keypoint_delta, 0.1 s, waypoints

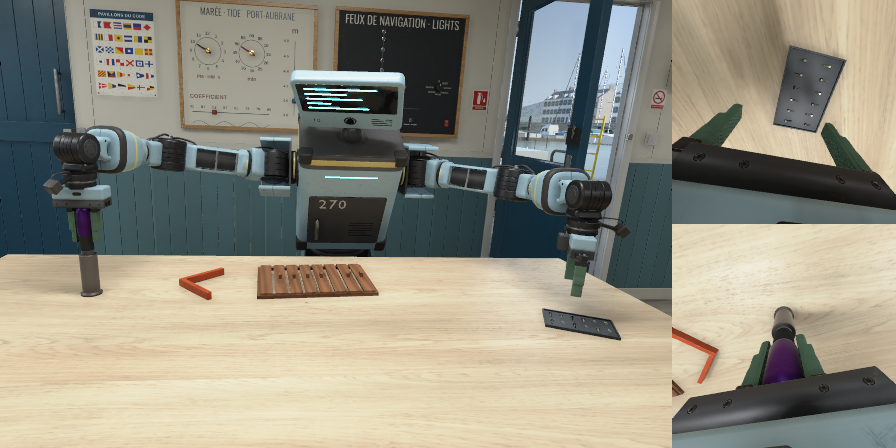R -584 289 985, 0 100 1, -100 0 -9, 34. L 572 346 948, 1 100 0, -37 0 -93, 110. Base. Camera 1194, 1 23 97, 100 -4 0

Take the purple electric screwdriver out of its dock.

R500498500466500497534500503 L499500500502500499499500500 B500500500
